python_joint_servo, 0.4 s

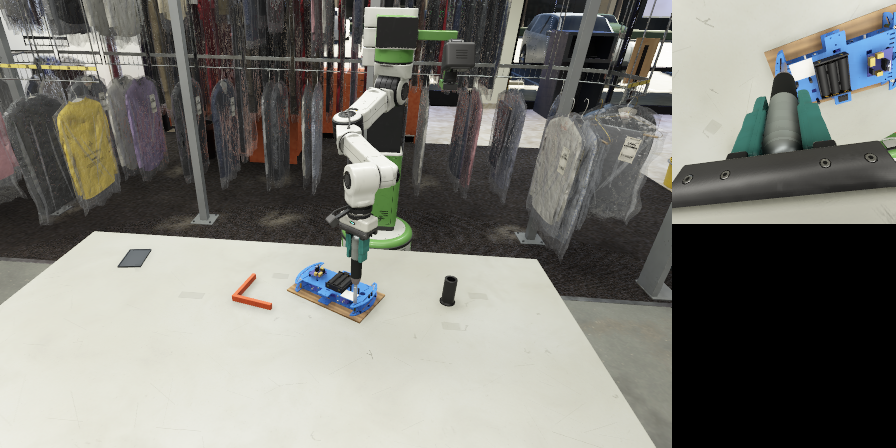R joints 29 79 -89 54 81 -84 -117, 1006 -90 210, 0 0 -100, -60 -80 0, 31. Torso joints 498. Base. Camera 1980 -78 810, -88 -7 -46, -8 100 2
arm.servo_j([0.501, 1.385, -1.554, 0.947, 1.413, -1.474, -2.045])
arm.gripper.move(0.031)
torso.move(0.498)
base.move(0.000, 0.000, 0.000)

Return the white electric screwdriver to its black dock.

arm.servo_j([0.502, 1.389, -1.552, 0.949, 1.415, -1.480, -2.070])
arm.gripper.move(0.000)
